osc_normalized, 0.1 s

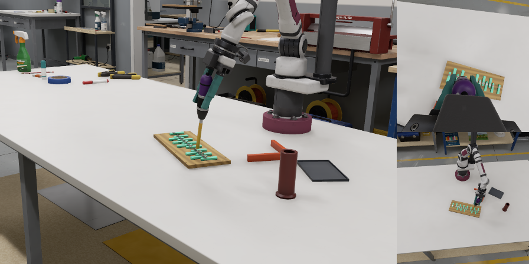R 481 79 931, 31 -23 -92, -17 -97 19, 32. Camera 1346 1030 1213, -64 -71 -27, -75 66 2

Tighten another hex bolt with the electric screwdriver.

[-0.003, -0.046, 0.005, 0.079, -0.011, 0.002, 0.34]
